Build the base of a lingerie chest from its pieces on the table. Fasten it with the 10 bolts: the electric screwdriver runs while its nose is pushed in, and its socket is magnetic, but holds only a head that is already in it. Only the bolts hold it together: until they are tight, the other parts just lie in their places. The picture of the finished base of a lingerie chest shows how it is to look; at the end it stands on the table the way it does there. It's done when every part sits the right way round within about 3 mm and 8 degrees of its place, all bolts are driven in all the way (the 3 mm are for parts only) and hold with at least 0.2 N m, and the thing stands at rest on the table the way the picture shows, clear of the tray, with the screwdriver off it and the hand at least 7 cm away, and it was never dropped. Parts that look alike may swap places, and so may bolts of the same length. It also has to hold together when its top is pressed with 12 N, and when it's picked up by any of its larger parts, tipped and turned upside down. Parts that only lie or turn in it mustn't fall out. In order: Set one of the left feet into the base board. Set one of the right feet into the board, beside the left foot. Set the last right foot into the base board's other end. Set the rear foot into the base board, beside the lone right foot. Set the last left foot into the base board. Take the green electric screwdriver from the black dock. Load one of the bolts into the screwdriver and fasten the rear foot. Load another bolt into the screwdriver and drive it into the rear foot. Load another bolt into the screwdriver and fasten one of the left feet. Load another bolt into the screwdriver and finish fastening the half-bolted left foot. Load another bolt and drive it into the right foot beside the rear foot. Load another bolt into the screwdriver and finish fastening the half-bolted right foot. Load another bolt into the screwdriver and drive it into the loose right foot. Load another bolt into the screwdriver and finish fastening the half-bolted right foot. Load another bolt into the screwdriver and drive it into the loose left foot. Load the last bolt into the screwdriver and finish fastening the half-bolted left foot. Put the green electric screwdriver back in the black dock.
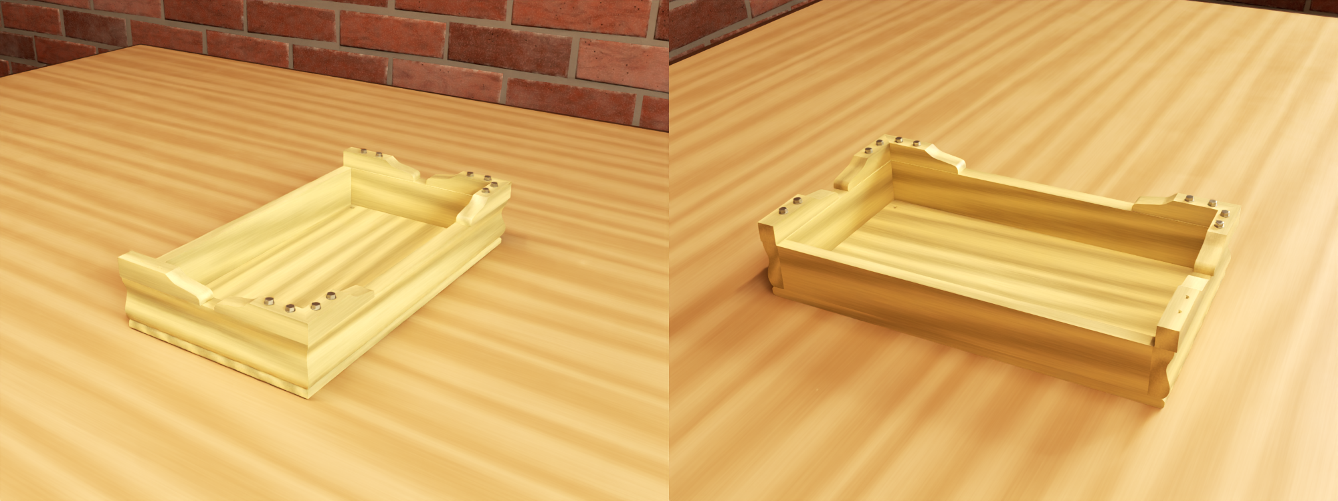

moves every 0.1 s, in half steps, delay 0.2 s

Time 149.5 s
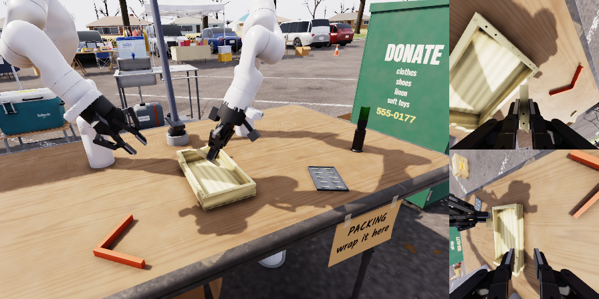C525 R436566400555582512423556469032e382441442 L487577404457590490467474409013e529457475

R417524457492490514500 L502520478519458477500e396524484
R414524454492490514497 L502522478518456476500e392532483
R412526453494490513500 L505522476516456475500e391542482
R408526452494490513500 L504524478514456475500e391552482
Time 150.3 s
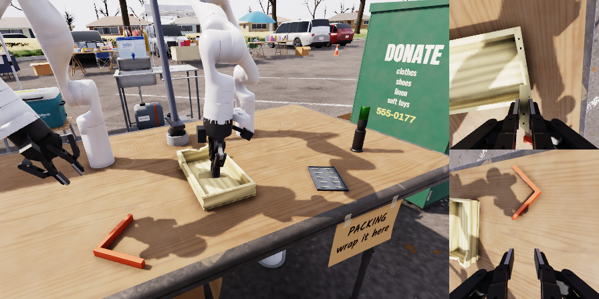C525 R398576380538592508420537452034e380445427 L489585395492600498526500403013e486470468

R408524452494490515500 L502534494502490494500
R406526451494490515500 L499530498
R406526451494488515500 L500526500
R404526451494490515500 L502518501500500500500
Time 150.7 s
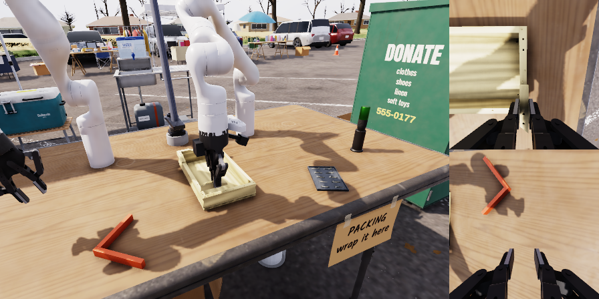C525 R378582370528596507421527445034e377450418 L490592394500600500539500408013e477478465

R406524451494490513500e482530455 L502512501
R405526453494490513500
R405526453494488515500 L500500500
R406524451494488515500
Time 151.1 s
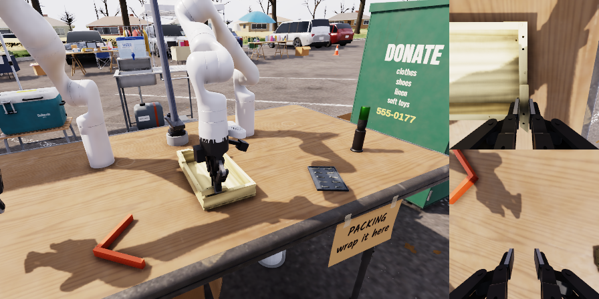C525 R361586360520598504423518438034e373456408 L490595394500600500539500408013e476480463

R405524453495488515500
R405526453495490515500
R411526455496490513500e476538460
R422528460497492512500
